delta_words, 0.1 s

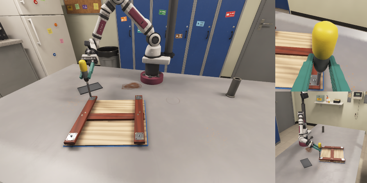R -273 270 598, -3 49 -87, -100 0 3, 29. Camera 434, -1 52 85, 100 2 0

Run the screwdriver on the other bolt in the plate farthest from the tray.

R right 10 up 14 near 5 ccw 2 close 29
